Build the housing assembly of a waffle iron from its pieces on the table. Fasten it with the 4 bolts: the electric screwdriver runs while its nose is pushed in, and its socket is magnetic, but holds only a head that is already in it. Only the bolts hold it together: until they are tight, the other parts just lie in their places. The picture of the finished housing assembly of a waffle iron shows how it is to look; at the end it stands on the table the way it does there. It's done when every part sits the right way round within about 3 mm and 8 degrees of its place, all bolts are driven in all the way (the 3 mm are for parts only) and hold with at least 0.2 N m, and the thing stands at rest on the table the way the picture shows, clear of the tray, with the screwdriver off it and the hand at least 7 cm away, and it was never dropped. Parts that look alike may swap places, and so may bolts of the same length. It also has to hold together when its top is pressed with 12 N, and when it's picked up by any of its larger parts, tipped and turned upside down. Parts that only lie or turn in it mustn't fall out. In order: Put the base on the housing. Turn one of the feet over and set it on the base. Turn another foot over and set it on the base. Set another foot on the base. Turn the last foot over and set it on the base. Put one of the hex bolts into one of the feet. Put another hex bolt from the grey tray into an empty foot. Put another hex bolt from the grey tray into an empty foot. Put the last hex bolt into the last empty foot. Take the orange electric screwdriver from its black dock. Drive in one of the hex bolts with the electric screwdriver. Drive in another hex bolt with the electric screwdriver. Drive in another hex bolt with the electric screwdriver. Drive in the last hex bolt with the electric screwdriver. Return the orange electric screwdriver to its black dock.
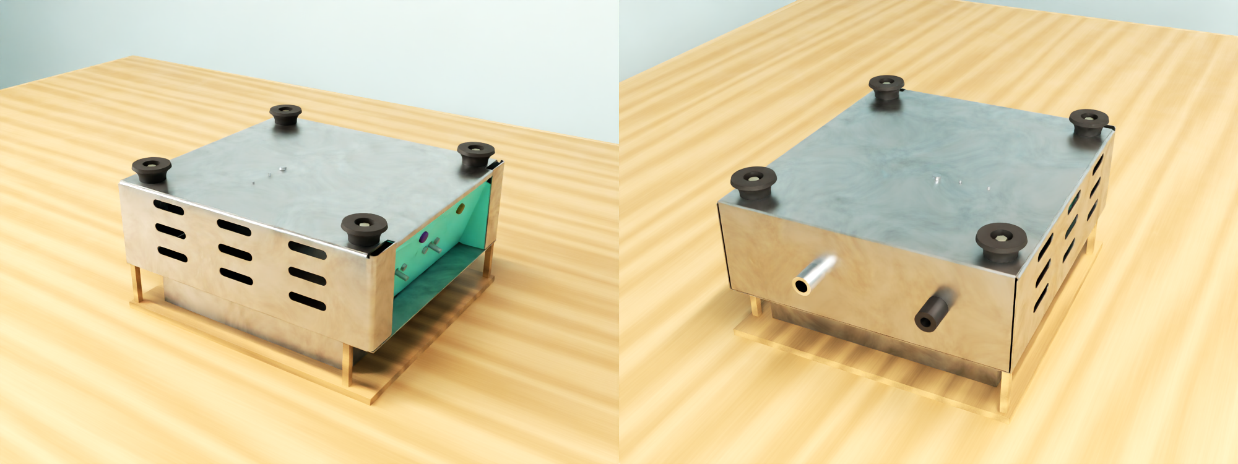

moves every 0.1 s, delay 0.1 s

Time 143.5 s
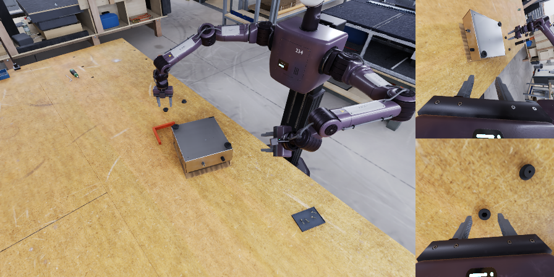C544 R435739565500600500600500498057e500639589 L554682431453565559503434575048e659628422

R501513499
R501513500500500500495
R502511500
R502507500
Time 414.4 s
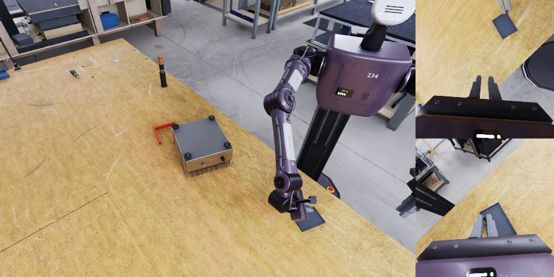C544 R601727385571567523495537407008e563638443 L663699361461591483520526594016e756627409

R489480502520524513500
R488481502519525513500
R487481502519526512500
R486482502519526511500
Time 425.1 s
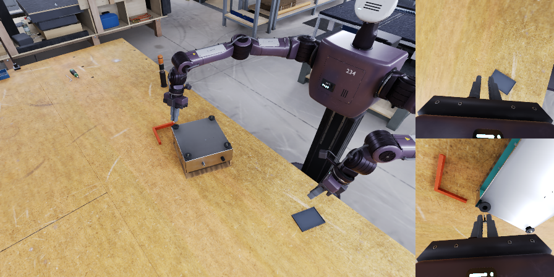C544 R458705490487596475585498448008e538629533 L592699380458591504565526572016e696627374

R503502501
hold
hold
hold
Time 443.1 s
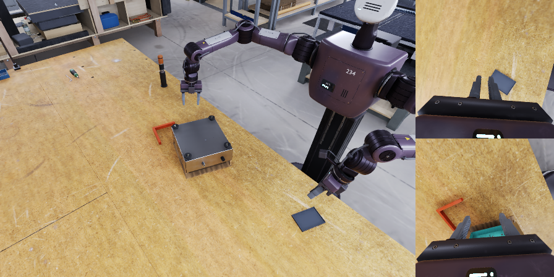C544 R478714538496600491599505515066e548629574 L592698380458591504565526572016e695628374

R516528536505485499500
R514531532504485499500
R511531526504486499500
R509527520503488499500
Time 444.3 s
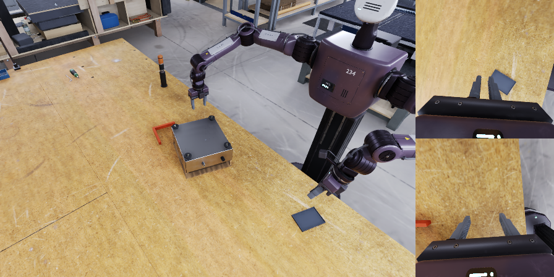C544 R486735558501600501588499548066e551634578 L592699380458591504565526572016e695628374

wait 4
R501498500 L502498500
R501494500e498495497 L502495500
R501488500e498489498 L501489500e497489500
R502483500e498484497 L501484500e497483499
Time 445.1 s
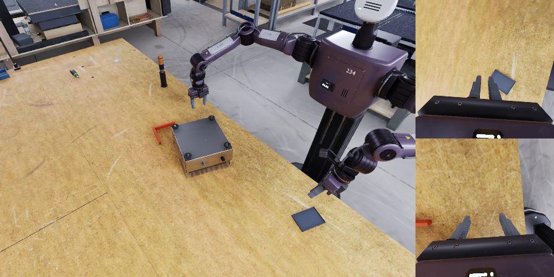C544 R486733558501600501588499548066e551631578 L592696380458591504565526572016e695625374

R502479500e498480497 L502479500e497479499
R502475500e498476497 L502476500e498475499
R501471500e498472497 L502473500e497472499
R501468500e498469497 L501469500e497469499
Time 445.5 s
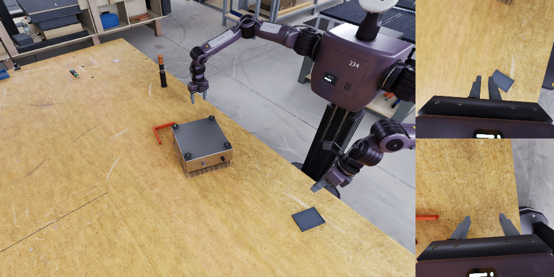C544 R486722558501600501588499548066e551621578 L592685380458591504565526572016e696615374

R502466500e498466497 L501466500e497467499
R502465500e497465496 L502465500e497465498
R501463500e497464496 L502465500e497464497
R502464500e497464497 L501465500e496464496
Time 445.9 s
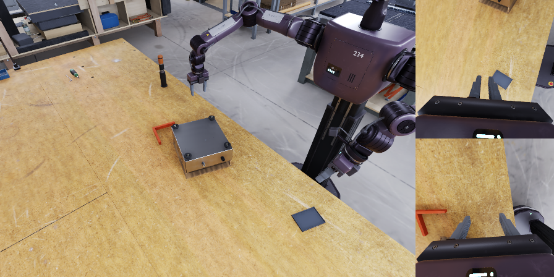C544 R486706558501600501588499548066e551605578 L592670380458591504565526572016e696599375

R502465500e496465497 L501466500e496465495
R502467500e495463496 L502467500e496466494
R502470500e495462496 L502470500e497469493
R502473501e495462496 L502474500e496472492
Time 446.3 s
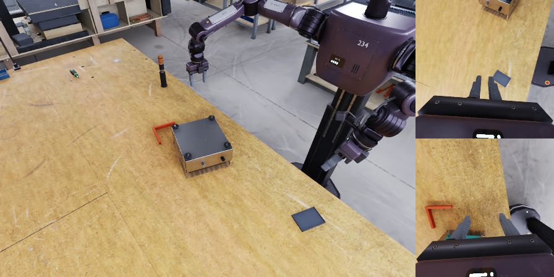C544 R486692558501600501588498548066e552594578 L592655380458591504565526571016e696585376

R502477501e495464496 L502478500e496476492
R502482500e495468496 L502482500e496480492
R503487500e495474496 L502487500e496485492
R503492500e495481496 L502493500e496491492
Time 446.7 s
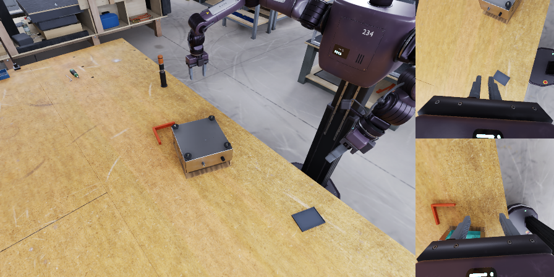C544 R486684558501600501588499548066e552587578 L592648380458591504565526572016e696578375

Le496496494
Re496498498
Le497500497
Re499503499
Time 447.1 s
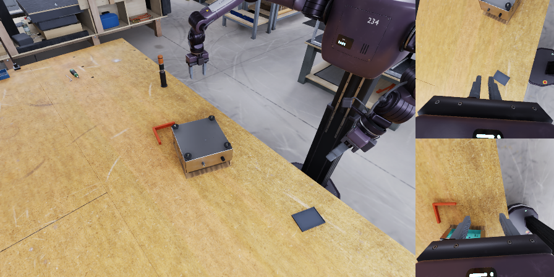C544 R486683558501600501588499548066e551581578 L592647380458591504565526571016e695575374

Le498502499
Re499504499
Le497496499
Re499503498 L502500500
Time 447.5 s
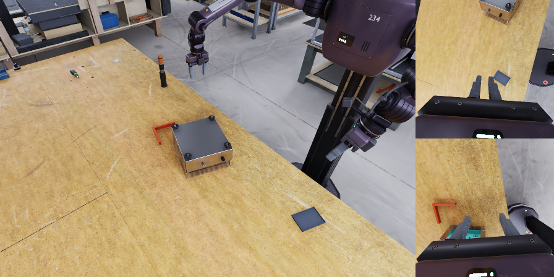C544 R487684559501600501588499548066e551581578 L592647380458591504565526572016e696577374

Le497497499
Re499504499
hold
B500498500
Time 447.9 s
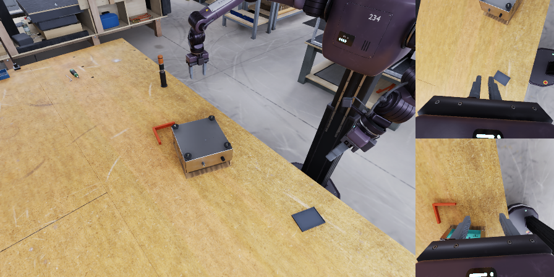C544 R487684558501600501588499548066e551581578 L592647380458591504565526572016e695577374

B500492500
B500485500
B500478500
B500471500
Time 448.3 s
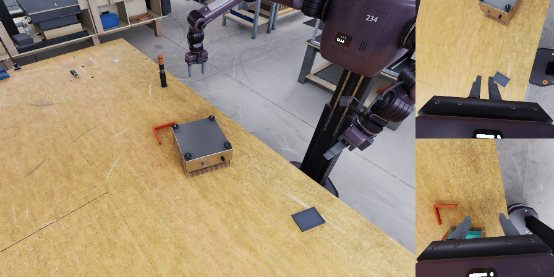C544 R483683562500600501588499548066e547582583 L589647384458591505565526572016e692578378

B500464500
B500458501
B500453501
B500450500
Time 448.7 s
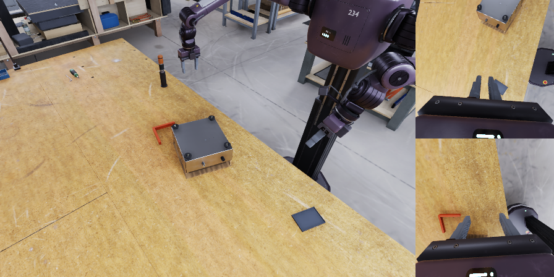C544 R471683577500600501588499548066e536582597 L577647398458591504565526572016e681578393

B499447500
B499445500
B500443501
B500442501
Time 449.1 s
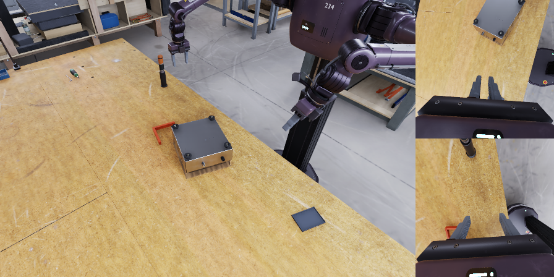C544 R456683596501600501588499548066e520582616 L562647418458591504564526572016e666578412

B500443500
B500445500
B500447500
B500450501
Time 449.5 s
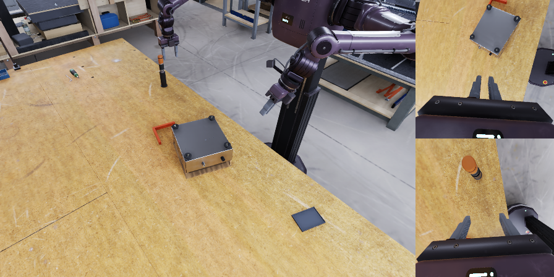C544 R440684616501600501588499548066e505582636 L546647438458591504564526572016e650578432

B500455500
B500460500
B500466500
B500472501
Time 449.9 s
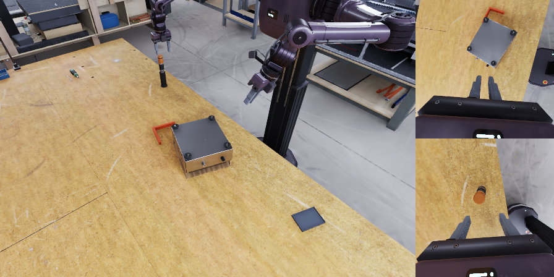C544 R430684629501600501588499548066e496582647 L536647451458591504564526572016e641578443

B499479500
B499486500
hold
hold
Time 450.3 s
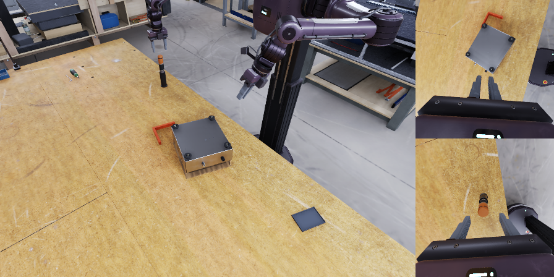C544 R425684636501600500588499548066e489582656 L531647458458591504564526572016e635578452

hold
hold
hold
hold
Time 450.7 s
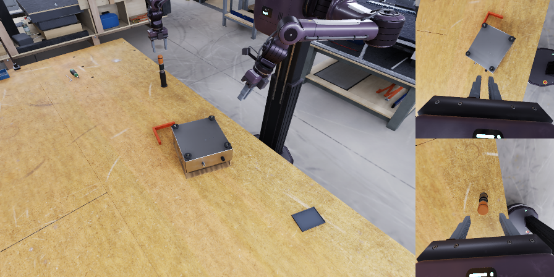C544 R425683634500600501588499548066e489582655 L532647456458591504564526572016e635578451

hold
hold
hold
hold
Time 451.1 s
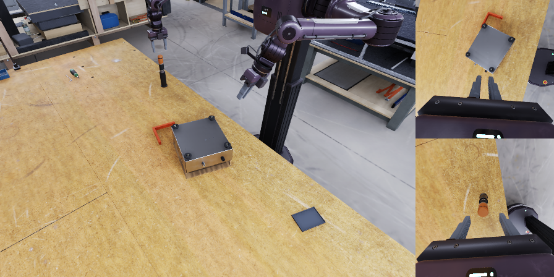C544 R425684635501600501588499548066e489582655 L531647457458591504564526572016e635578451

hold
hold
hold
hold
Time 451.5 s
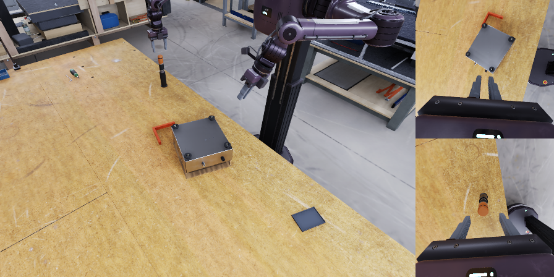C544 R425683635501600501588499548066e489582655 L531647457458591504564526572016e635578451

hold
hold
hold
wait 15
R502500500
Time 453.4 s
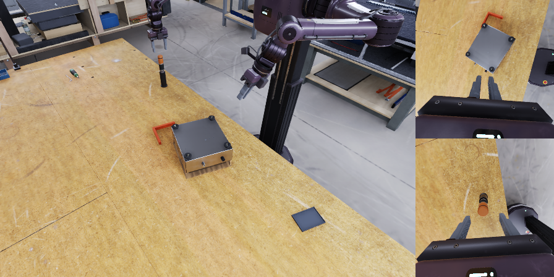C544 R425683635501600501588499548066e489582655 L531647457458591504564526572016e635578451

R501501500
R501503499
R501505499
R501505499e498506497
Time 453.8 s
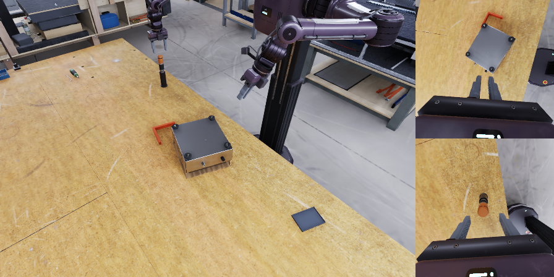C544 R425685635501600501588499548066e489583654 L531647457458591504564526572016e635578451

R501504500 Le497500500
R501502500e499504498
Le497496499
Re499503499
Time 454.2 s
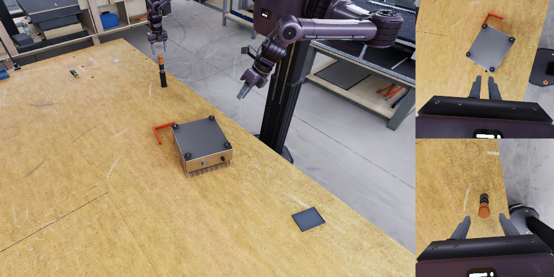C544 R425688635501600501588499548066e489584654 L531647457458591504564526572016e635579452

Le497497499
R503500501500500500500e499503499
Le497496499
Re499504499
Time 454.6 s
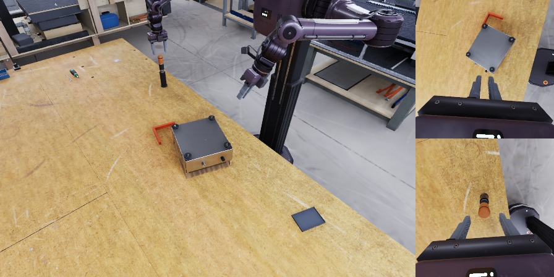C544 R425687635501600501588499548066e489583654 L531647457458591504564526572016e635578452

Le497497499
Re499504499
L501498500e497497499
Re499503499
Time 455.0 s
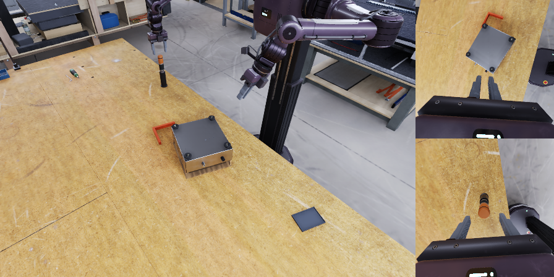C544 R425688635500600500588499548066e489584654 L531647457458591504564526572016e635579452

Le497496499
Re499504499
Le497497499
Re499503499
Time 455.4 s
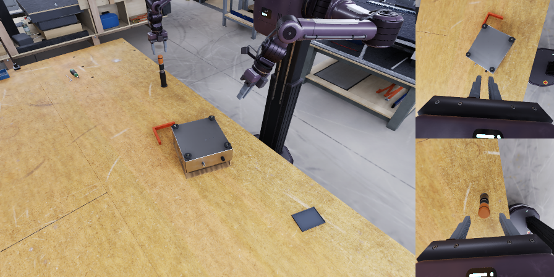C544 R425687635501600501588499548066e489584654 L531647457458591504564526572016e635579451

Le497496499
Re499504499
Le497496499
Re499504499
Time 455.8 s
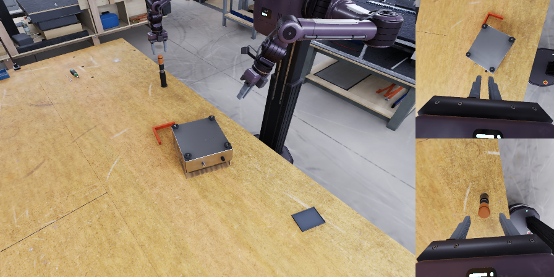C544 R425687635501600501588499548066e489584654 L531647457458591504564526572016e635579451

Le497497499
Re499503499
Le497496499
Re499504499
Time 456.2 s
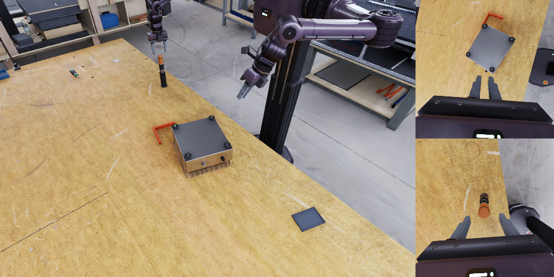C544 R425687635501600501588499548066e489583654 L531647457458591504564526572016e635579451

Le497496499
Re499503499
Le497497499
Re499504499
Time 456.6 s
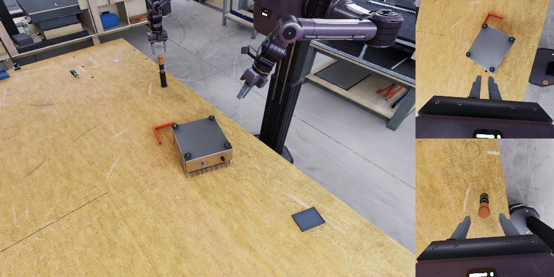C544 R425687635501600501588499548066e489583654 L531647457458591504564526572016e635579451

Le497496499
Re499504499
Le497496499
hold
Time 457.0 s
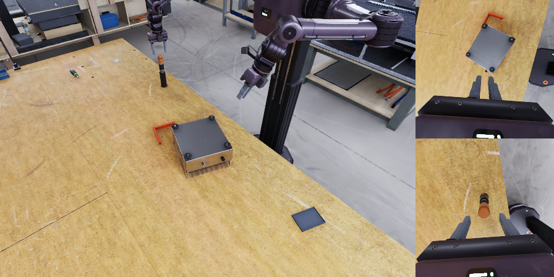C544 R425687635501600501588499548066e489584654 L531647457458591504564526572016e635578451

hold
hold
hold
hold
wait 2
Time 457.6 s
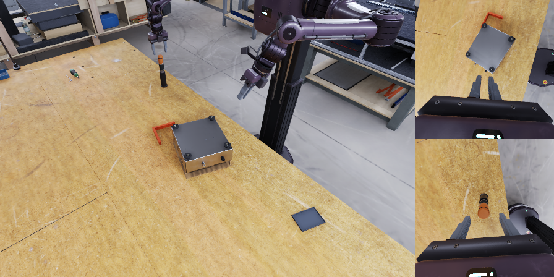C544 R425687635500600500588499548066e488583654 L531647457458591504564526572016e635578451

R501500500
R500504500500500501482
R500510500
R499516499500500500500e494511489
R499521498
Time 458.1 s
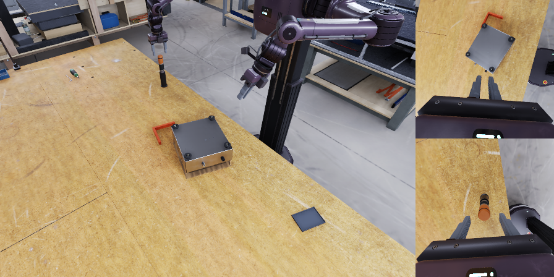C544 R424691635500600500588500548055e487585652 L531647457458591504564526572016e635578451

R500526499e493517487
R501528499
R502529500
R502524500
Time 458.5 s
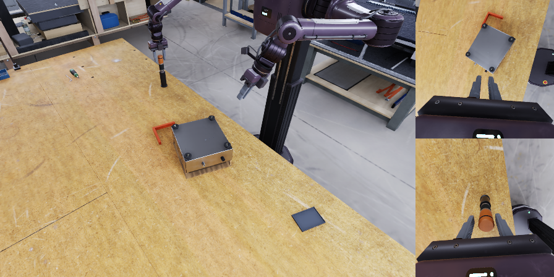C544 R423702634501600501588499548048e485590648 L531647457458591504564526572016e635578451

R502519501
R502514501
R502509500
R502505500
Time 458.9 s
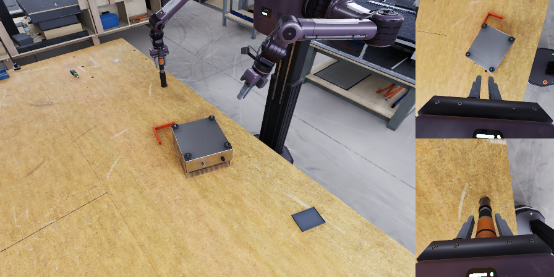C544 R423712635500600500588499548048e484596643 L531647457458591504564526572016e635578451

R502503500
R502502500500500500460
R502502500500500500460
R502502500500500500460
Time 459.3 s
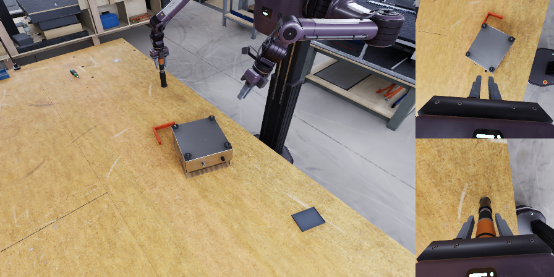C544 R423713635500600500588500548048e483596643 L532647457458591504564526572016e635578451

hold
R502502501500500500462
hold
hold
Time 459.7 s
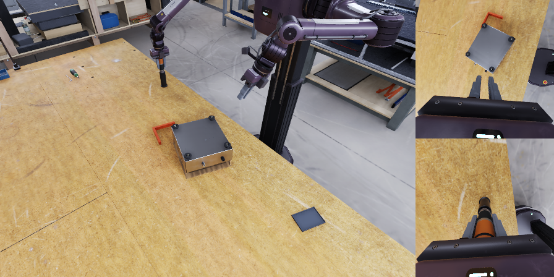C544 R424713635500600500588500548032e484596643 L531647457458591504564526572016e635578451

hold
hold
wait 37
R501497500
R501490500
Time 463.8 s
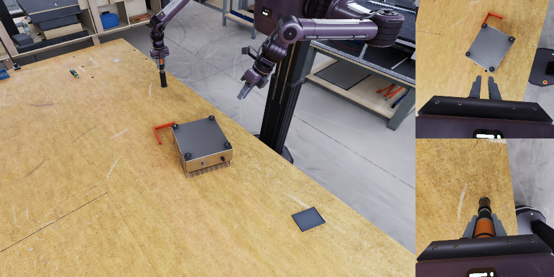C544 R424713635500600500588500548032e484596643 L531647457458591504564526572016e635578451

R501476500
R502462501
R504454499
R504451497
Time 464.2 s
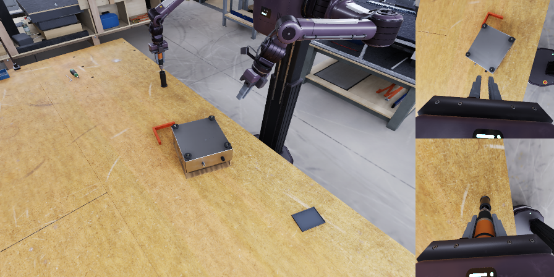C544 R424699635500600500588500548032e487589651 L531647457458591504564526572016e635578452

R505453494500498500500
R509460490500495499500
R515470481500492499500
R521479473500489500500e504492505
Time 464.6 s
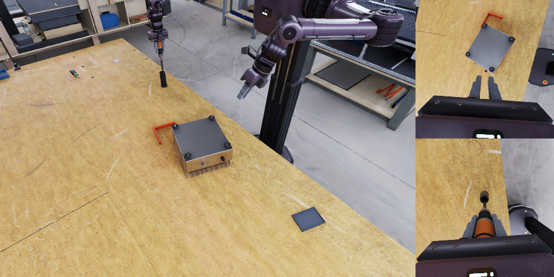C544 R427682630500600500584500554032e491585657 L531647457458591504564526572016e635578451

R526486466500486500500
R530492461500484500500
R531495457500484500500
R531494456500485500500
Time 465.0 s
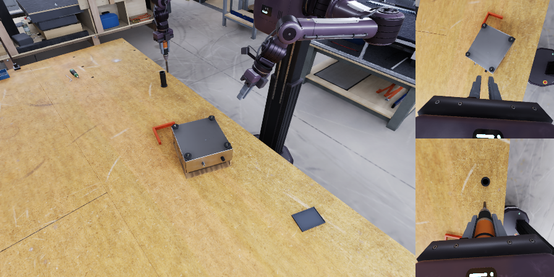C544 R437678615500600500571500570032e492583659 L531647457458591504564526572016e635577451

R531495457500486500500
R532497459500486500500e490496485
R532496459500486499500 Le498504500
R530495458499486500500e487495478
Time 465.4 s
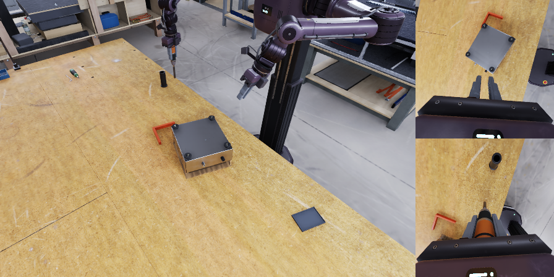C544 R452677594500600501552500586032e488583653 L531647457458591504564527572016e635577451

R530495458499486500500 Le498503500
R530494458499486500500e485491471
R532496461500487499500 Le497503500
R530494459500487500500e486492465
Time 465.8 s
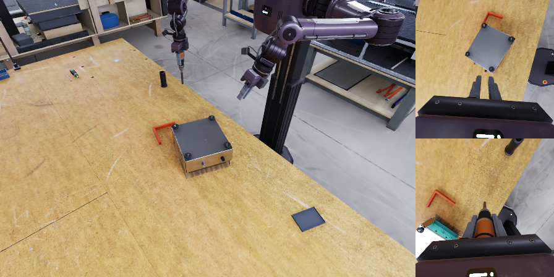C544 R465675575500600500532500595032e482580642 L531646457458591504564527572016e635577451

R532496461501487500500
R530493458499487500500
R531497460500486500500
R530496459500486500500e494496454
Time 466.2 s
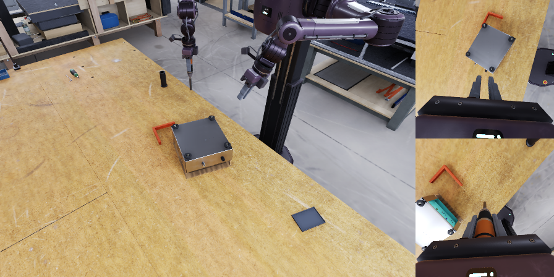C544 R477674559500600500514500599032e478579630 L531647457458591504564526572016e635577451

R531496459499486500500
R531496460499486500500
R532496460500486500500e503489449
R531496460500486500500e508486447
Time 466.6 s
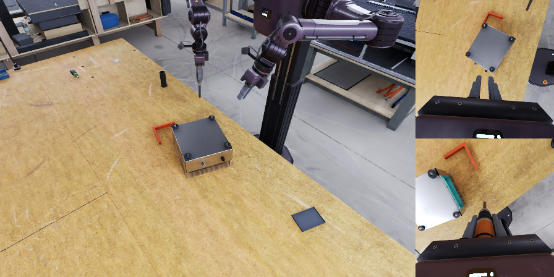C544 R492673538500600501489499599032e477576604 L531647457458591504564526572016e635578451

R530496459499485500500
R530496460500484500500
R527496462499485500500
R524498467499486500500e516498462
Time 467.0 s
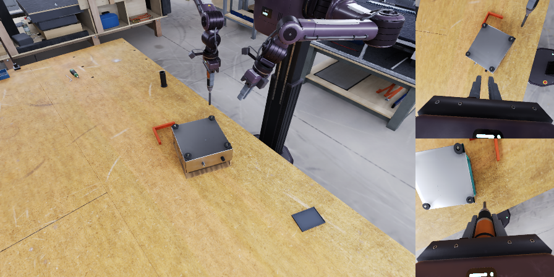C544 R505672519499600500466500594032e483574584 L532647456458591504564526572016e635578452

R518500475499488500500 Le497500499
R513502483499492500500
R507503492500495500500
R502502497
